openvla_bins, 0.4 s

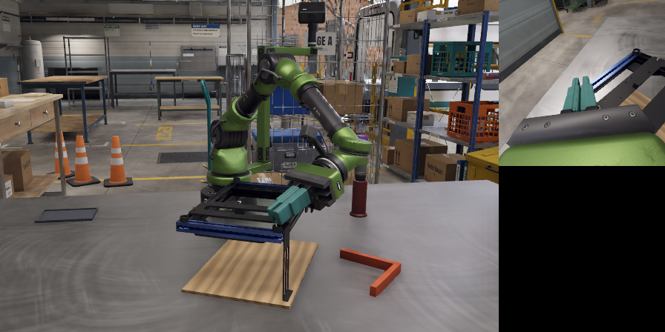R 49 81 815, -70 51 -50, -65 -17 74, 6. Camera 431, 0 -97 -22

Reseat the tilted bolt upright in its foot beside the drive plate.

128 129 128 128 128 128 1
